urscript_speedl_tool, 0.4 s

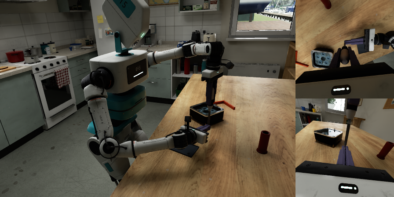R 287 569 921, 67 21 71, 73 -1 -68, 2. L 295 420 929, 0 100 0, -68 0 -73, 29. Base. Camera 650, -2 39 92, 100 5 0

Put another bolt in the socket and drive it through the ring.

speedl(in_tool([0.000, 0.000, 0.000, 0.00, 0.00, 0.00]), a=5) # right
rq_move(255) # right
speedl(in_tool([0.000, 0.000, 0.007, 0.00, 0.00, 0.75]), a=5) # left
rq_move(255) # left
set_base([0.000, 0.000, 0.000])
